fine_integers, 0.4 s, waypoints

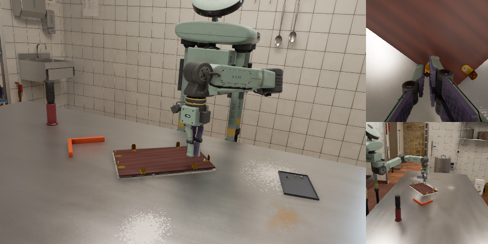R 722 110 70, 5 3 -100, -97 23 -4, 6. Base. Camera 1493 331 403, -91 -30 -29, -34 94 8
72240,11023,6968,-19181,24175,-135,592,0,0,0

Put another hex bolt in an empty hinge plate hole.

71877,12621,6184,-18168,25537,-225,46,-6,5,0
